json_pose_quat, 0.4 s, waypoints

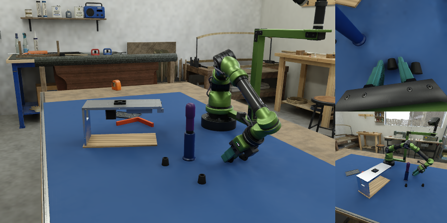R 180 373 24, 17 -64 -75, -97 -26 0, 37. Camera 768 1223 473, -36 -89 -27, -93 38 1
{"arm": {"position": [0.180, 0.373, 0.024], "rotation": [0.216, 0.743, -0.568, 0.281], "gripper": 0.037}}

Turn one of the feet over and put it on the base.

{"arm": {"position": [0.180, 0.368, 0.027], "rotation": [0.089, 0.786, -0.601, 0.116]}}
